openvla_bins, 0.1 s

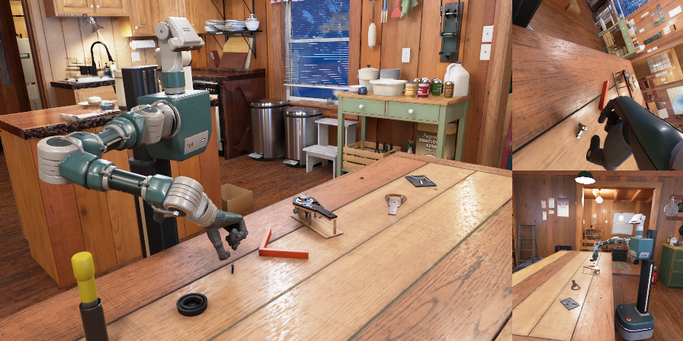R -56 209 1033, 39 91 15, 37 -30 88, 13, tips 17 27 106, 17 67 107, 6 43 73, -10 40 64, -21 39 58. Base. Camera 558, -4 -95 -30

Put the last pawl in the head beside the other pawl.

129 130 129 127 114 116 42 128 128 128 128 128 128 128 128 128 128 128 128 129 127 129 128 128 128
